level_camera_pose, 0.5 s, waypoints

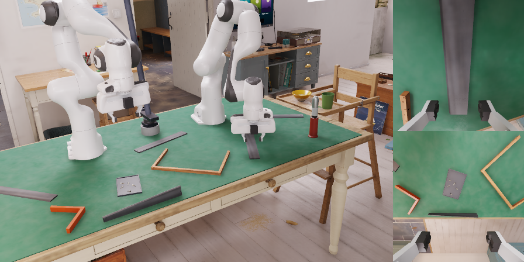R -293 496 1388, 0 100 0, 86 0 51, 80. L 225 738 1663, 0 100 0, 100 0 -4, 56. Camera 797, -2 38 92, 100 5 0
R427624597500600500586500551080 L556685666500600500600500496056

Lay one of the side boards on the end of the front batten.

L555691647500600500600500497056
